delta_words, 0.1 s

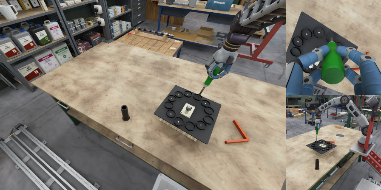R 374 407 509, -4 100 2, 100 5 -4, 11, tips 21 -14 144, 18 13 145, -18 4 141, -18 -5 142. Base. Head 30 48. Camera 684, 0 74 67, 100 0 0

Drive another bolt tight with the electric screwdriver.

R left 1 down 3 tipaway 0 close 11t497526485i500461474m500471478r500530477 B500500500
